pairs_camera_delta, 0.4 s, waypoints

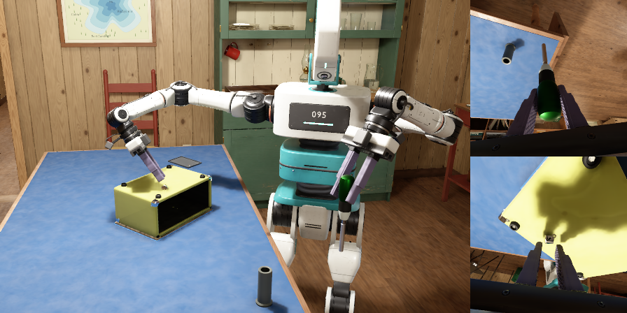R -269 72 1729, 55 81 20, -3 -21 98, 25. L 262 93 1159, -45 89 -4, 59 27 -76, 38. Base. Camera 829, 1 -95 -33

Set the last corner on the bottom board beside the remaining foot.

R: position x=+14 y=+21 z=+5 rotation rx=+0.0 ry=-0.9 rz=-0.3 | L: position x=+0 y=-1 z=+0 grip=-37 | base forward=+0 left=+0 turn_left=+0.0
